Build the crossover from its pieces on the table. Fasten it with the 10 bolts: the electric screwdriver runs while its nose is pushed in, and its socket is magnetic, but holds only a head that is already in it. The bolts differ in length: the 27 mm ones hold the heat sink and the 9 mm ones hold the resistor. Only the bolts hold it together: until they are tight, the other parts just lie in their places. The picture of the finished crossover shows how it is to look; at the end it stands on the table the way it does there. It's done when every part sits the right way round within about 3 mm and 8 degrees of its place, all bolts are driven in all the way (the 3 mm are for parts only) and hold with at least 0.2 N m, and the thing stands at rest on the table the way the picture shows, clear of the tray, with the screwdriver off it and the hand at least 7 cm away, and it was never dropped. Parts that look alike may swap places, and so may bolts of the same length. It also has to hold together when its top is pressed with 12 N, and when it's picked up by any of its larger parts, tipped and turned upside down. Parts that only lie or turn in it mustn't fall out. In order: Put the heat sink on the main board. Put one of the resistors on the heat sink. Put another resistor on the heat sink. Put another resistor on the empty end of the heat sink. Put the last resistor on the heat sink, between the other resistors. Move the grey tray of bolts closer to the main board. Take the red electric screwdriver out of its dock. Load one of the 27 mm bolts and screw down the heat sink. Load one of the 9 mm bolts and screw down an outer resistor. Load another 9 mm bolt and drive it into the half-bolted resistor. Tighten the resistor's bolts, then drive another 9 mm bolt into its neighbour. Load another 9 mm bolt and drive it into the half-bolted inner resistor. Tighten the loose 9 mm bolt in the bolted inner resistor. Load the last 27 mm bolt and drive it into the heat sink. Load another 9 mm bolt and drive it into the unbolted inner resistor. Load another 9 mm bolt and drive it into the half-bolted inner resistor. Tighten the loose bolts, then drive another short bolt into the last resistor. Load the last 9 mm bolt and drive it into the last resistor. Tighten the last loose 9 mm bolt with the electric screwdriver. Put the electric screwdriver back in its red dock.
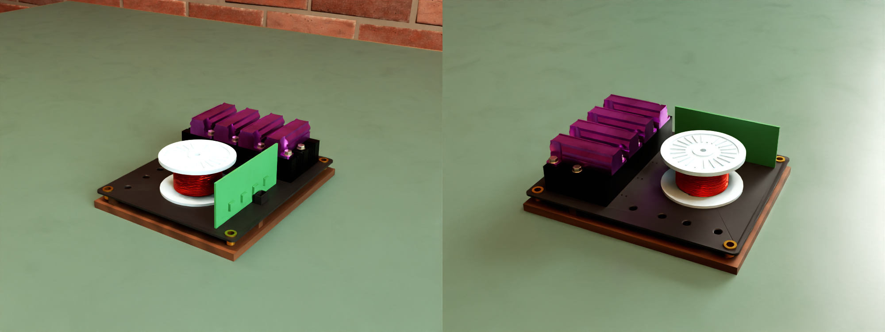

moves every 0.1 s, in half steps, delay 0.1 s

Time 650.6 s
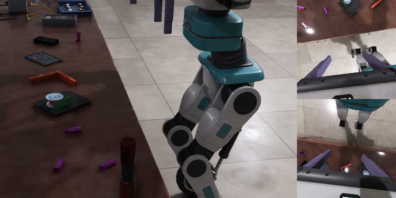C525 R486613718495600501522502402128e478569788 L514613639503600498479502598128e578552601

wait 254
B500500503
R500500496500498500500 L505500496500498500500 B500500509
R502500488500496500500 L512500491500496500500 B500500518
R504500480500494500500 L521500487500494500500 B500500527
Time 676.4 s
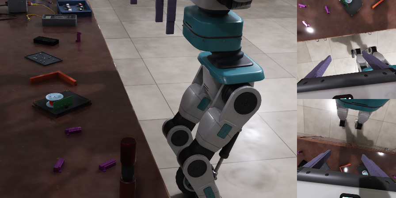C525 R486613716495600501525502403128e477569786 L516613637503600498476502597128e580552600

R505500475500492500500 L524500486500494500500 B500500535
R505500475500494500500 L524500486500492500500 B500500542
R505500478500494500500 L523500487500492500500 B500500549
R506500481500494500500 L524500490500494500500 B500500556
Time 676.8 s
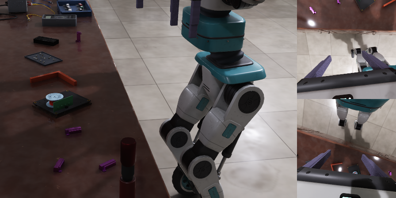C525 R491613699495600500543502410128e471569766 L535613627502600499458502591128e605559600

R508500482499494502500 L523500492500494500500 B500500562
R509500484499494502500 L523500492499494497500 B500500567
R508500486500494500500 L519500494499496497500 B500500571
R507500488500496500500 L515500497500496500500 B500500575
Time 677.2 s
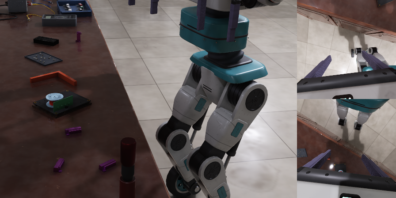C525 R499613681495600499562502421128e468569747 L558613621503600500439502580128e626564605

R508500490500496500500 L514500499500496500500 B500500578
R508500493 L513500501 B500500579
R505500496500498500500 L509500500498498499500e502514496 B500500580
R502500496 L504500500 B500500580
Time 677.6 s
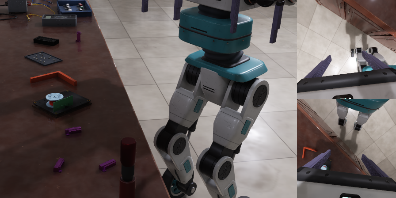C525 R517613660495600498582503443128e470568711 L591613620502600500419502558128e663569625

B500500580
L500500500501500498500 B500500578
R498500504 L497500501 B500500575
R494500503498502499500 L494500499500502500500 B500500571
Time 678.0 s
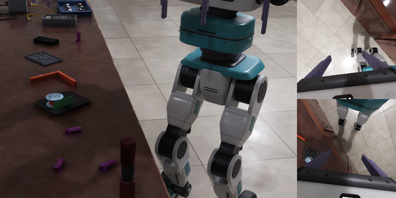C525 R536613648496600497594503465128e477568686 L617613627503600501407502536128e686569648

R491500504 L489500496500504500500 B500500566
R488500505500504500500 L487498495 B500500561
R485500506500506500500 L486498492500504500500 B500500555
R485500506500504500500 L484500491500506500500 B500500549
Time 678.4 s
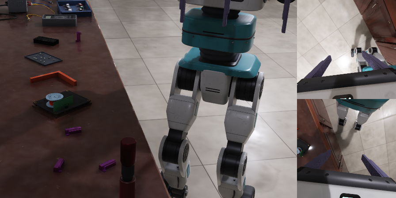C525 R548613642497600496598502479128e483569672 L632613634503600502402502522128e695566665

R485500506500504500500 L481500489500506500500 B500500542
R481500506500506500500 L480500487500506500500 B500500534
R479500505500506500500 L480500487500506500500 B500500526
R477500505500508500500 L478500486500506500500 B500500518
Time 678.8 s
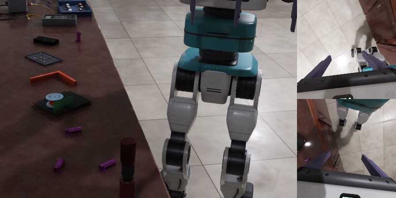C525 R555613640497600495599502487128e488569661 L639613639502600502401502515128e700560680

R477500505500508500500 L476500485500506500500 B500500509
R477500505500506500500 L476500485500508500500 B504500503
R481500506500506500500 L478500486 B515500500
R487500502 L485500490500504500500 B530500500
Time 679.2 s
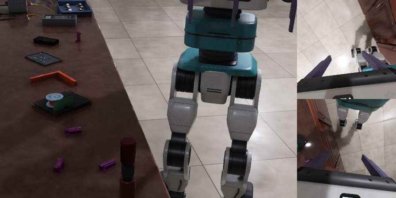C525 R552612640497600495599502484128e485570659 L636613636503600502402502518128e697554681

R493502496502502501500 L493502492 B544500500
B552500501
R499502497 B554500501
L500500500 B550500501
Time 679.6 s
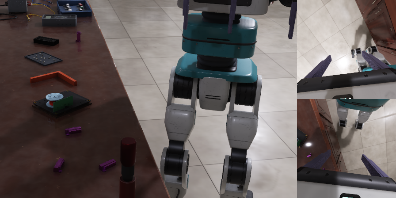C525 R547613621496600495598503483128e481570643 L631613615503600502402502519128e692552663

L498500499 B542500500
B529500500
B513500500
R499498506 B501500497
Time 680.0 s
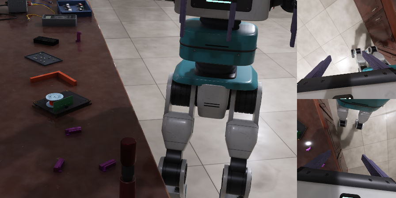C525 R544613604496600496598503483128e477570624 L628613598503600503402502519128e688552644

R496496507498502499500 L496498503497502501500 B498500490
R486498504498506499500 L486498492498504499500 B499500481
R478502502500506500500 L478500486500506500500 B500500473
R477502505500506500500 L475500486500508500500 B500500465
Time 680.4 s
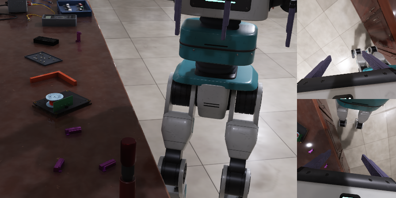C525 R539613607496600495597502476128e473570627 L622613596503600501403503525128e685551639

R480500512500508500500 L476500489500508500500 B500500457
R480500512501508498500 L476500489500506500500 B501500450
R479500509501506498500 L475500491500506500500 B501500444
R482500508502506501500 L476500494499506502500 B500500438
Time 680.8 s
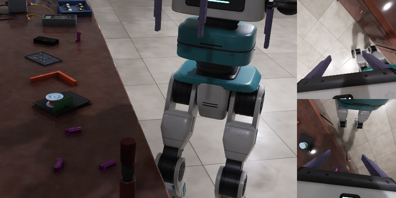C525 R523613614496600496591502458128e462571643 L602613587503600501410503543128e672547622

R485498510 L480500496499506502500 B500500433
R488498509500504500500 L481500497500506500500 B500500429
R489500508500506500500 L483500498500504500500 B500500426
R491500509 L485500499 B500500423
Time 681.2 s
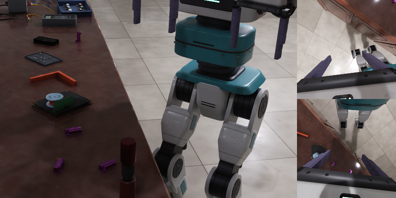C525 R505613628495600498577502437128e452571669 L575613583504600500424503565128e651544601

R495500509500502500500 L489500499499502502500 B500500421
R496500507500502500500 L493500501500504500500 B500500419
R497500505 L495500502 B500500420
B500500421
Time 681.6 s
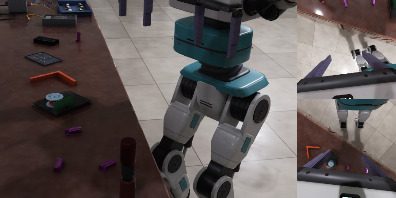C525 R490613648495600499558502418128e449571700 L546613585504600499444503583128e624543584

R501500498e501492503 L502500501 B500500423
R502500496 L505500498499498502500 B500500425
R503500495500498500500 L506500497 B500500429
R502500492 L509498496500498500500 B500500433
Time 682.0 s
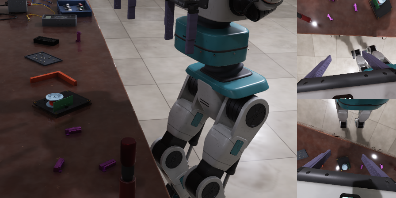C525 R482613668495600500537502407128e454570729 L521613594503600498464503593128e596543574

R502500488500498500500 L513500493500496500500 B500500439
R503500486500496500500 L514500492500496500500 B500500445
R504500484500494500500 L517500489500496500500 B500500451
R502500483500494500500 L517500489500494500500 B500500457
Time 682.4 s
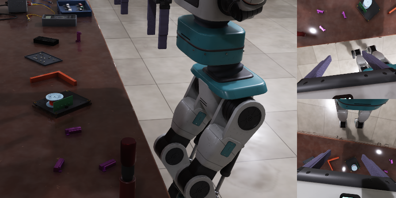C525 R479613682495600501522502403128e463570748 L507613602503600498479503598128e576544570

R503500481500494500500 L518500487500494500500 B500500465
R503500479502494501500 L519500486500494500500 B500500473
R502500476502494501500 L521500482500494500500 B500500482
R502500476500492500500 L523500483500492500500 B500500490
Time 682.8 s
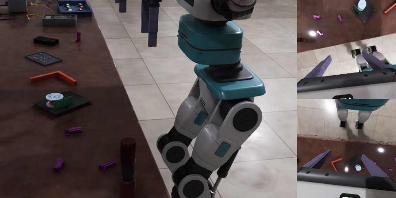C525 R479613686495600502517503401128e470570756 L502613606503600498485503599128e566547567

R504500477499492502500 L523500483500492500500
R503500479499494502500 L519500486500494500500
R501500485500496500500 L513500489500496500500
R499500493 L508500493
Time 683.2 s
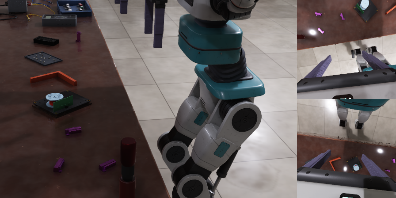C525 R479613683494600502521503402128e471569752 L506613603502600498480502598128e569551565

hold
R500500500
hold
hold
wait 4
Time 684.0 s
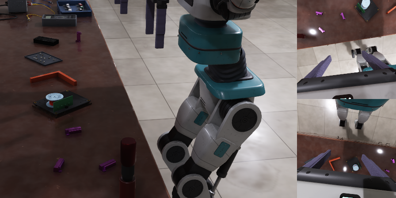C525 R479613682495600502521503402128e471569751 L506613603503600498480503598128e570552564

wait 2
B503500500
B514500500
B527500500
B535500500
B531500500
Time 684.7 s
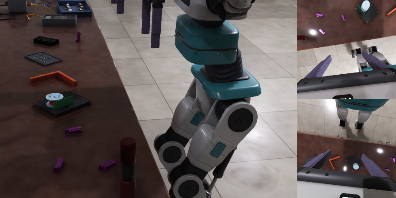C525 R474612681494600501521503402128e465569750 L501612601502600498480503598128e565552563

B517500500
hold
hold
hold
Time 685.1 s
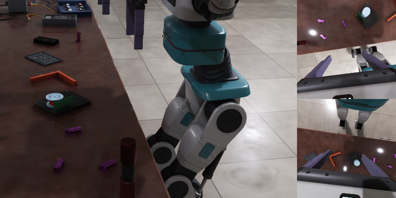C525 R465613679495600502521503402128e457569749 L492613600503600498480503598128e556552561

hold
hold
hold
hold
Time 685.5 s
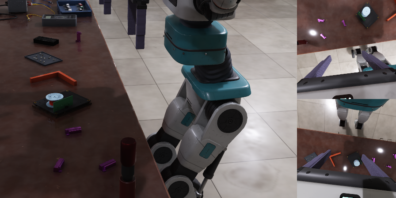C525 R465613679495600502521503402128e457569749 L492613600503600498480503598128e557552561

hold
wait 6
R500508500 L500508500
R500522500e500522500 L500522500e500522500
R500536500e500538500 L500536500e500538500
